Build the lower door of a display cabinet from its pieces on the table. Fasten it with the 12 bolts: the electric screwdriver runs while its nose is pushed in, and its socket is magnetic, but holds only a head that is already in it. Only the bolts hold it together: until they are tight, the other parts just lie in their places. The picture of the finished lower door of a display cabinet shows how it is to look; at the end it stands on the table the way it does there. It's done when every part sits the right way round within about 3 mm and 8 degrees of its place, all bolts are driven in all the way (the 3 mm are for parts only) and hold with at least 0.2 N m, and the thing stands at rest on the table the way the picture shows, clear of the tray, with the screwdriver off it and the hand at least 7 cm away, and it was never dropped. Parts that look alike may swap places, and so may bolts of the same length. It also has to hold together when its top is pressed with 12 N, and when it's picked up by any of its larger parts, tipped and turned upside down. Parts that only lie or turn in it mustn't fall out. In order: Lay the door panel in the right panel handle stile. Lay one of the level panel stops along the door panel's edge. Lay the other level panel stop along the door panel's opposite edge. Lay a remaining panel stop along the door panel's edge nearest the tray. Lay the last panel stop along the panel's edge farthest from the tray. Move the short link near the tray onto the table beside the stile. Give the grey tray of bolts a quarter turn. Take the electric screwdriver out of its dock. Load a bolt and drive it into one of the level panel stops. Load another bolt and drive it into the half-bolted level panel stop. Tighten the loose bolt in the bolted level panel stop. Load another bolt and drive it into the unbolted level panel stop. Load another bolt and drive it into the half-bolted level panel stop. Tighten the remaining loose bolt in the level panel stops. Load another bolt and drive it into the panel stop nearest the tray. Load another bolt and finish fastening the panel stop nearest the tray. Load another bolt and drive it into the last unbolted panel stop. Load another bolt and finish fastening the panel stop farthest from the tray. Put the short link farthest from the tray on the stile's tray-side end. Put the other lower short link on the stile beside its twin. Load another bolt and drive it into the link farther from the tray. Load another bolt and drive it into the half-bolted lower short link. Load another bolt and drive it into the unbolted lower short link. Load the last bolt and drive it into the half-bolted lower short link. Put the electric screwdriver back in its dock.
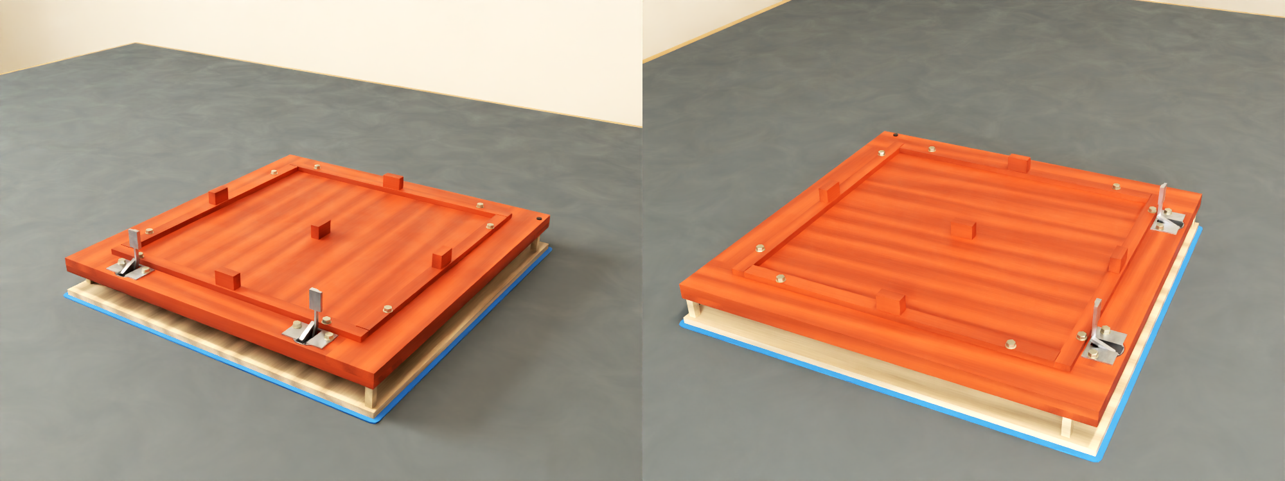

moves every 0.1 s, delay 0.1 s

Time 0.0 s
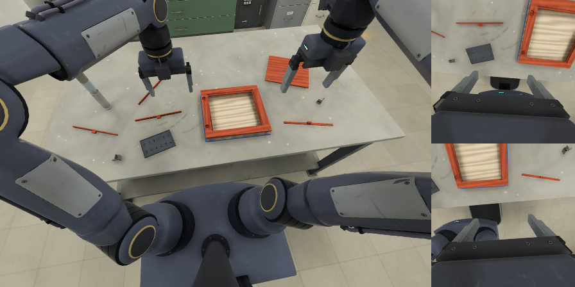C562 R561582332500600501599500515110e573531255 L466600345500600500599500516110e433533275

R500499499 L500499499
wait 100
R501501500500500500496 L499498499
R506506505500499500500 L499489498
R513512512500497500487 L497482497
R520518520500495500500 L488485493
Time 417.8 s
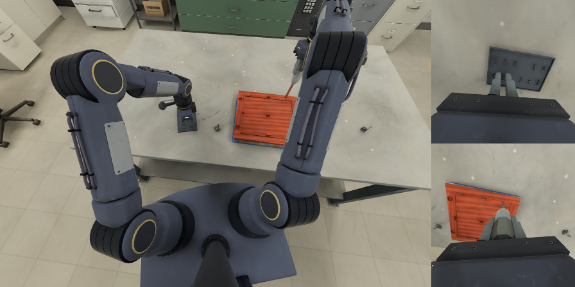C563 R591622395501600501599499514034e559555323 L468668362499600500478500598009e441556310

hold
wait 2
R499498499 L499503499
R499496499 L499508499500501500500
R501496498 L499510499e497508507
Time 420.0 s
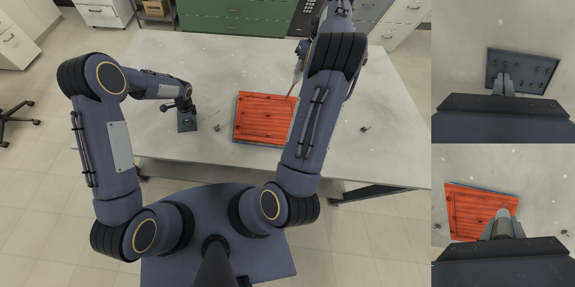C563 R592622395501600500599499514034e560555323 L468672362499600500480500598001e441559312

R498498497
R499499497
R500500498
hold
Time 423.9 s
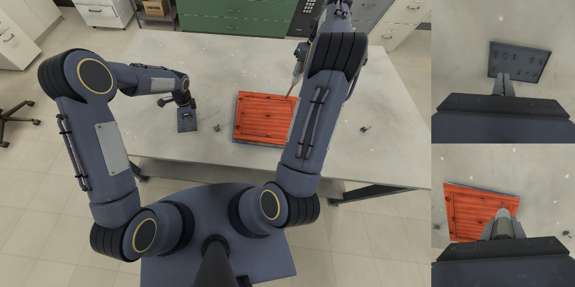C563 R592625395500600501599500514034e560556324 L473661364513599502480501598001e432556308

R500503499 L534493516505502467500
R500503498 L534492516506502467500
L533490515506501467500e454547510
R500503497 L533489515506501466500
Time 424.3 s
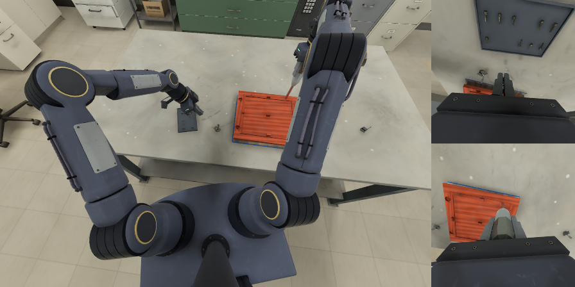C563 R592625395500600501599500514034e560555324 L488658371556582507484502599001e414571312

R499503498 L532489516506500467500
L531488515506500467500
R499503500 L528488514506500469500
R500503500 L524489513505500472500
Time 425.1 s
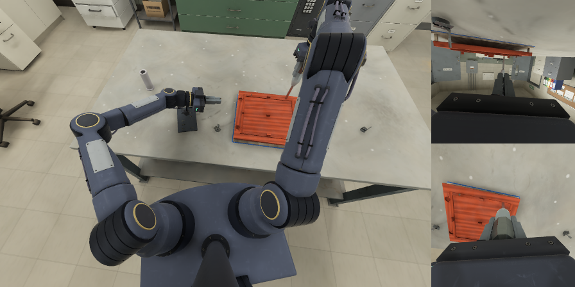C563 R592625395501600500599499514034e560556324 L508650382597519513486500599001e402615317

R500503498
hold
hold
R500503499
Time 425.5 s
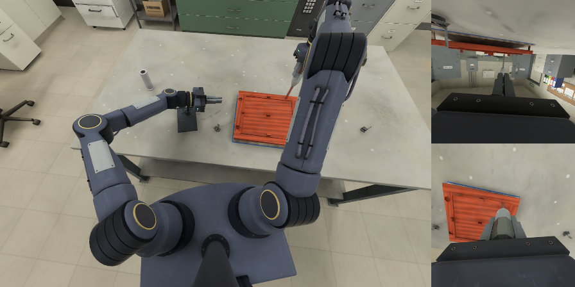C563 R592625395501600501599499514034e560555324 L508649382597519513486500599001e402615317

hold
R500504498
hold
hold
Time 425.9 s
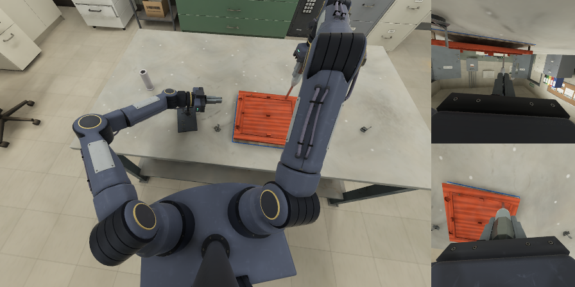C563 R592625395501600501599499514034e560555324 L508649382597519513486500599001e402615317

R500503499
hold
hold
R500504498
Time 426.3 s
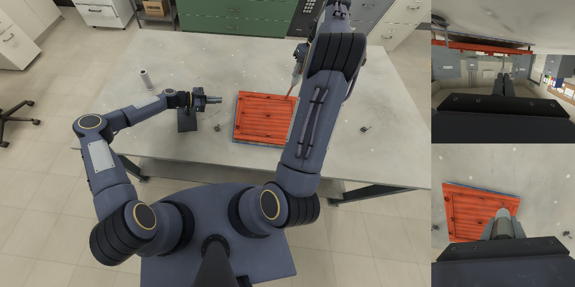C563 R592626395501600500599499514034e560556324 L508649382597519513486500599001e402615317

hold
hold
R500503499
hold
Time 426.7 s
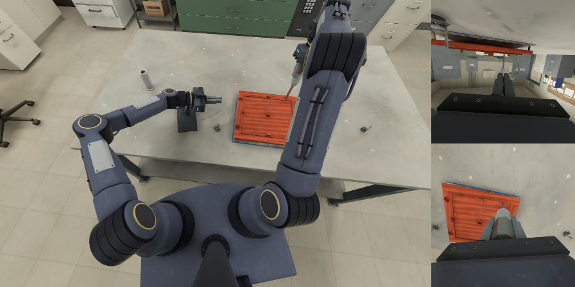C563 R592626395501600501599499514034e560556324 L508649382597519513486500599001e402615317

hold
hold
hold
hold
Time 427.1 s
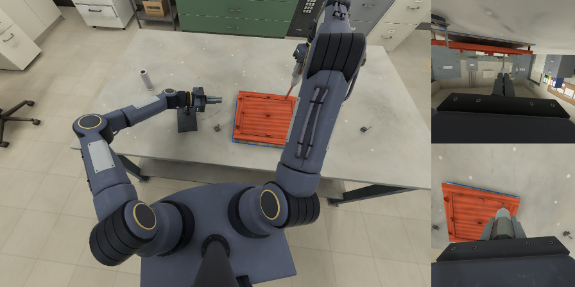C563 R592626395501600500599499514034e560556324 L508649382597519513486500599001e402615317

hold
R500502498
R500500498
R500499498
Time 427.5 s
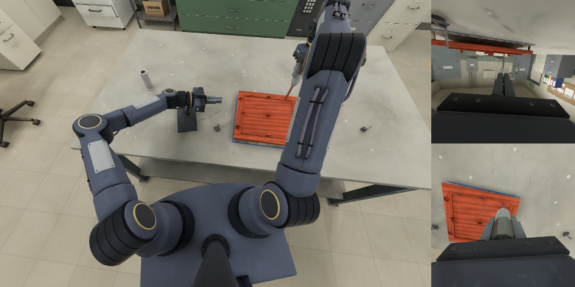C563 R592626395501600501599499514034e560555324 L508649382597519513486500599001e402615317

R500499498
R500498498
hold
hold
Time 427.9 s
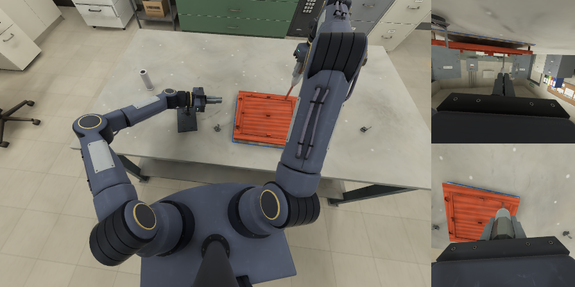C563 R592625395501600501599499514034e560555323 L508649382597519513486500599001e402615317

hold
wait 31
R499494499
R499486499
R497476499
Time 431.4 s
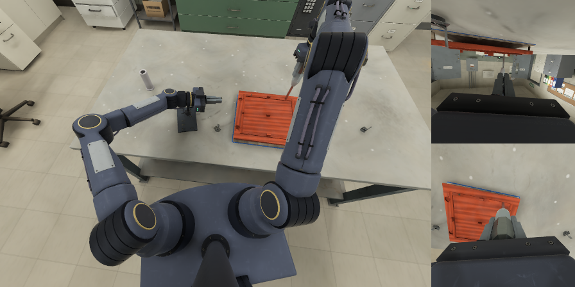C563 R591624395501600500599499514034e560555323 L508649382597519513486500599001e402615316

R494471499
R482477502
R466489505 L499500499
R455496507e477499502
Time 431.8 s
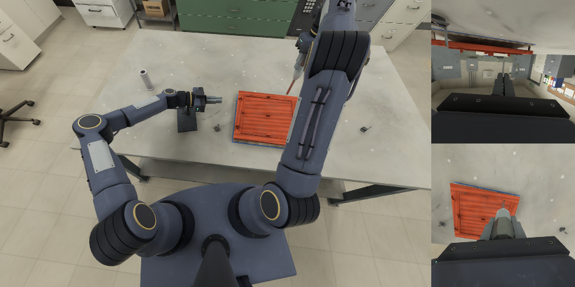C563 R586615396501600500599499514034e557553322 L508649382597519513486500599001e402615317

R454497507
R454497506
R453497506
R456498506
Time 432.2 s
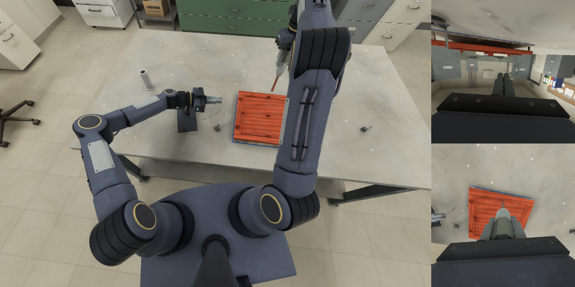C563 R564615400501600500599499514034e547553323 L508650382597519513486500599001e402615317

R459499506
R468499505
R477498503
R488498501
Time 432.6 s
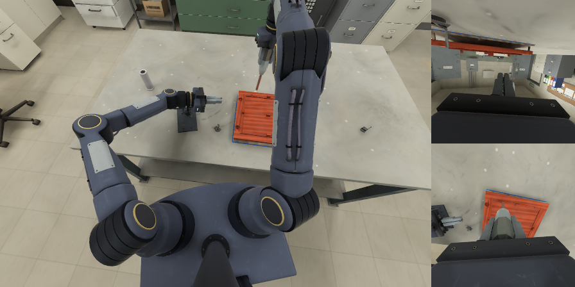C563 R549615402501600500599499514034e541555324 L508650382597519513486500599001e402615317

R495498499
hold
R500498498
hold
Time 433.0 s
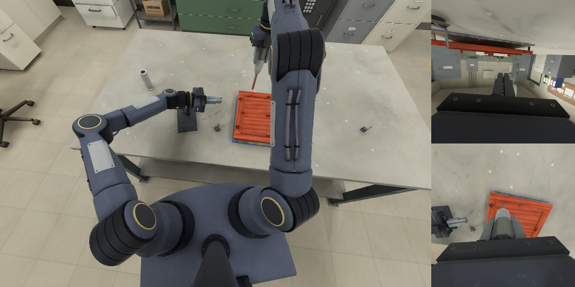C563 R548615403501600500599499514034e541555324 L508650382597519513486500599001e402615317

hold
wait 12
R500506498
R500515497
R500519497
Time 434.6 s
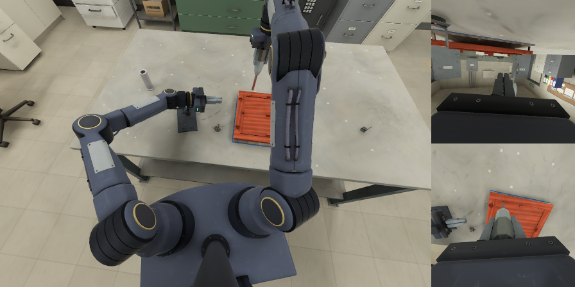C563 R548620402501600500599499514034e541555324 L508650382597519513486500599001e402615317

R500516497
R501510498
R501503499
R500499499
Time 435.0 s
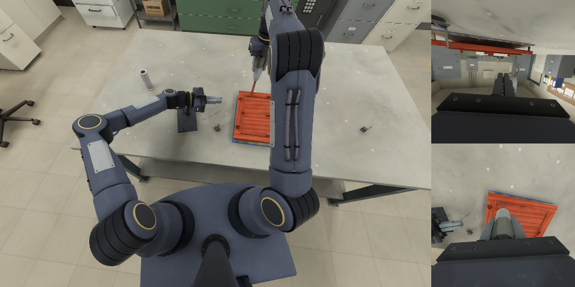C563 R548624402501600500599499514034e540555324 L508650382597519513486500599001e402615317

R498499498
R499499497
R501499497
R501501498
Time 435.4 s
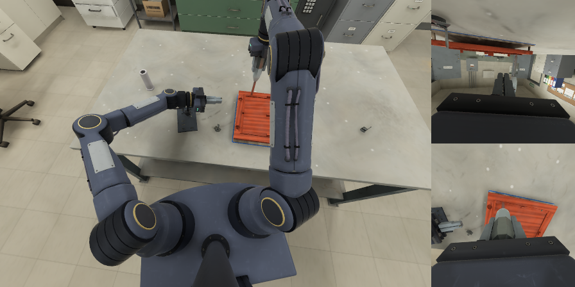C563 R548624402501600501599499514034e540554324 L508650382597519513486500599001e402615317

R500502499
R500504499
R500505499
R500505499
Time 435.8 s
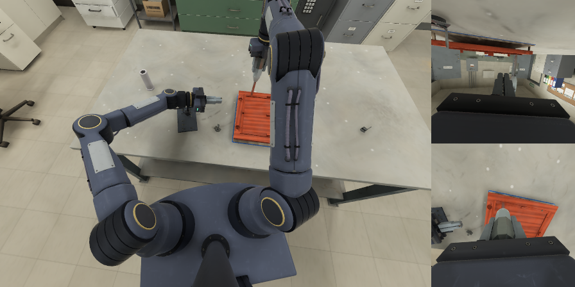C563 R548625402501600500599499514034e540555324 L508650382597519513486500599001e402615317

R500504500
R500503500
R501503499e496502502
R500503497
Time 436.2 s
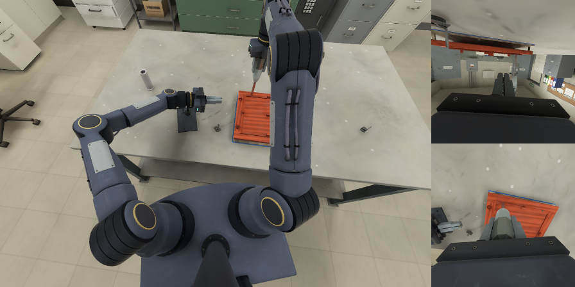C563 R548625402500600500599500514034e540555325 L508650382597519513486500599001e402615317

hold
R499503498
R499503499
hold
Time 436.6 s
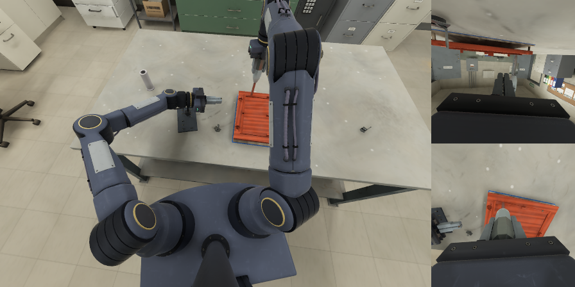C563 R548626402501600501599499514034e539555324 L508650382597519513486500599001e402615317

R500503500
hold
R501504499
hold
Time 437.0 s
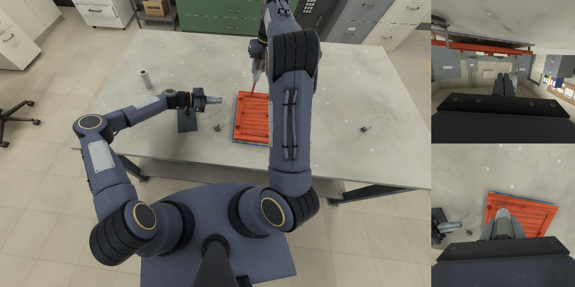C563 R548626402501600500599499514034e539555325 L508650382597519513486500599001e402615317

R501503498
R500503498
hold
R500504499
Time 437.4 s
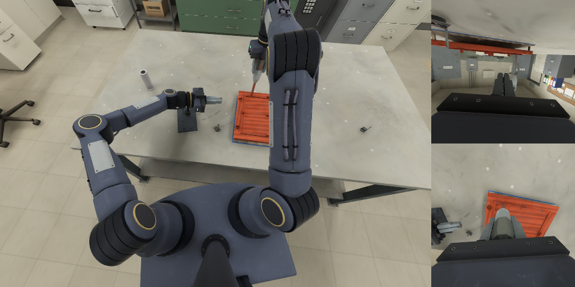C563 R548626402501600501599499514034e539555324 L508650382597519513486500599001e402615317

R500504499
hold
hold
hold
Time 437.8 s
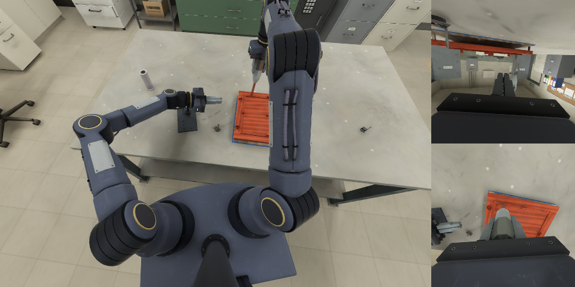C563 R548626402501600501599499515034e539555324 L508650382597519513486500599001e402615317

hold
hold
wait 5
R500502499
R500500499
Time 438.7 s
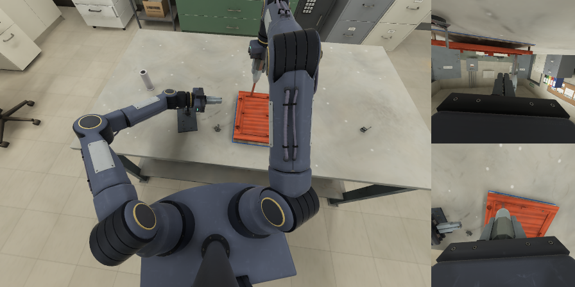C563 R548626402501600501599499514034e539555324 L508650382597519513486500599001e402615317

R500499499
R500499499
R500499499
hold
